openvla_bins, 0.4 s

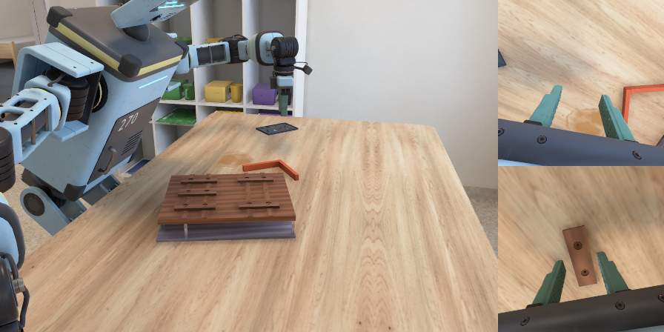R -283 331 521, 1 93 38, -81 -22 55, 46. L 116 -190 1456, 1 92 38, 5 38 -92, 54. Base. Camera 1286, -1 -93 -38

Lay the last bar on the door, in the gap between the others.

128 136 131 128 128 128 107 128 128 128 128 128 128 126 128 128 128
